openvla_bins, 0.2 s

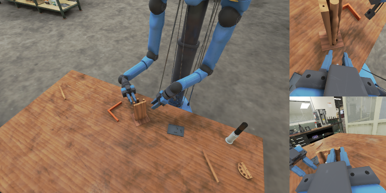R -76 32 990, 39 71 -59, -92 30 -25, 18. L 63 63 1081, -62 54 57, -2 -74 68, 34. Base. Camera 1724, -1 -65 -76

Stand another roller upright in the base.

125 124 132 128 128 128 50 128 128 128 128 128 128 93 128 128 128
